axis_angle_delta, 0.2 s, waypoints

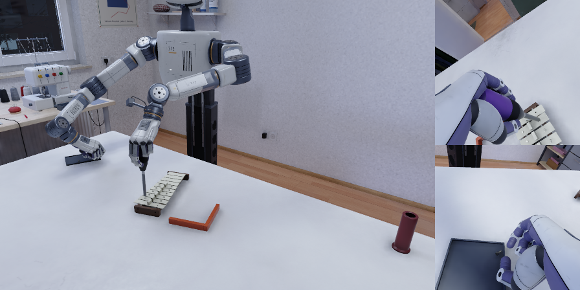R 495 -273 15, -28 -15 -95, -47 88 0, 7, tips 17 32 107, 18 63 108, 6 43 75, -10 40 66, -21 39 59. L 726 152 178, 0 1 -100, -100 0 0, 27, tips 15 -23 124, 24 -65 125, 7 -65 125, -10 -44 56, -22 -42 51. Base. Camera 1510 713 617, -87 -33 -38, -36 93 1

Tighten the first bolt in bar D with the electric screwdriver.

right position: 0.0 0.0 0.0; gripper: 0.6; thumb: 0.1 0.0 0.0; index: 0.0 -0.1 0.0; middle: 0.0 0.0 0.0; ring: 0.0 0.0 0.0; little: 0.0 0.0 0.0
left position: -0.1 -0.1 -0.4; rotation: 0.15 -0.84 -0.52 0.1; gripper: 1.2; thumb: 0.3 -3.5 -1.4; index: -0.3 1.6 -0.6; middle: 0.0 1.3 -0.5; ring: 0.0 0.0 0.0; little: 0.0 0.0 0.1
base: 0.0 0.0 0.0
